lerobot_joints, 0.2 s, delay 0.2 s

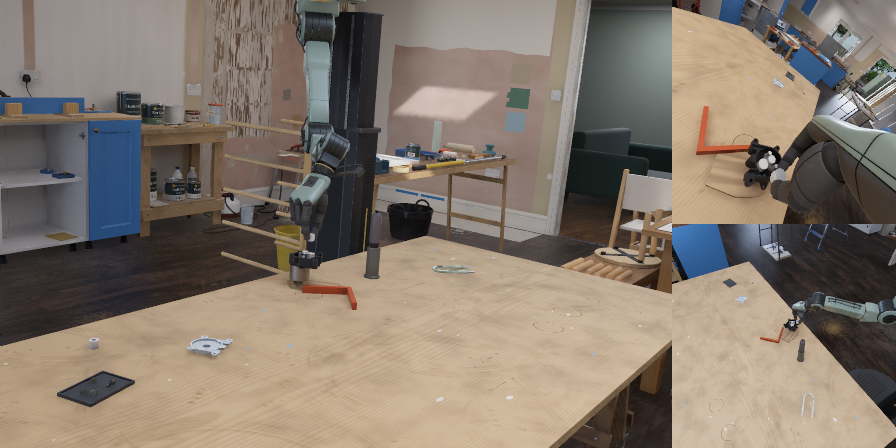R joints -48 24 75 -25 -73 46, 560 435 139, -1 0 -100, 100 7 -1, 6, tips 19 37 148, 21 71 150, 8 54 76, -13 52 68. Torso joints 755. Base. Camera 2060 1713 615, -76 -61 -22, -63 77 7
{"j1.pos": -48.3, "j2.pos": 24.2, "j3.pos": 74.9, "j4.pos": -25.4, "j5.pos": -73.1, "j6.pos": 46.4, "grip.pos": 5, "thumb_x.pos": 19.4, "thumb_y.pos": 37.0, "thumb_z.pos": 147.9, "index_x.pos": 21.4, "index_y.pos": 70.6, "index_z.pos": 149.8, "middle_x.pos": 8.3, "middle_y.pos": 53.6, "middle_z.pos": 75.9, "ring_x.pos": -13.3, "ring_y.pos": 51.8, "ring_z.pos": 67.7, "t1.pos": 755.0, "forward.pos": 0.0, "left.pos": 0.0, "turn_left.pos": 0.0}

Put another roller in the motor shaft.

{"j1.pos": -46.3, "j2.pos": 28.4, "j3.pos": 65.8, "j4.pos": -27.8, "j5.pos": -69.5, "j6.pos": 51.7, "grip.pos": 0, "thumb_x.pos": 21.2, "thumb_y.pos": 50.8, "thumb_z.pos": 144.0, "index_x.pos": 23.4, "index_y.pos": 57.4, "index_z.pos": 144.9, "middle_x.pos": 8.2, "middle_y.pos": 53.4, "middle_z.pos": 76.1, "ring_x.pos": -13.3, "ring_y.pos": 51.8, "ring_z.pos": 67.7, "t1.pos": 755.0, "forward.pos": -0.2, "left.pos": 0.0, "turn_left.pos": 0.0}
